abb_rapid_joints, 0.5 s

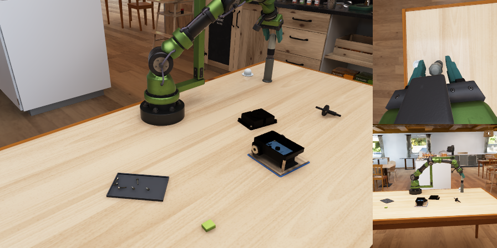R joints -55 46 53 69 -55 57 -7, 40 624 208, -8 53 -85, 99 14 0, 52. Camera 875 -647 553, -66 58 -48, 66 75 0
MoveAbsJ [-54.9,45.7,52.9,69.5,-54.5,57.2,-7.3], vmax, fine, tool0;
g_MoveTo 52.0;

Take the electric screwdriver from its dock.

MoveAbsJ [-54.1,48.0,52.7,73.6,-57.1,51.7,-2.2], vmax, fine, tool0;
